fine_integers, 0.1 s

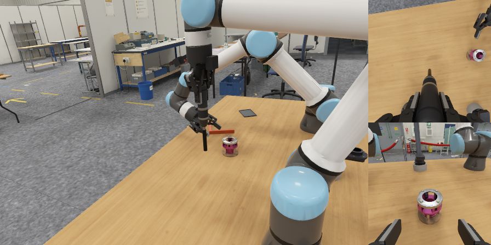R 471 -41 92, -88 21 -42, 23 97 0, 85. L 369 260 362, 0 -2 -100, -16 -99 2, 31. Camera 34 938 586, 48 -79 -38, -87 -49 -8
47138,-4121,9162,-2348,-19889,-1542,8540,36920,26012,36173,31139,-2467,34,3139

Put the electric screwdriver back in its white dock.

50050,-4863,11557,-2318,-19846,-1524,8540,37172,31133,36673,31262,-2203,-70,96
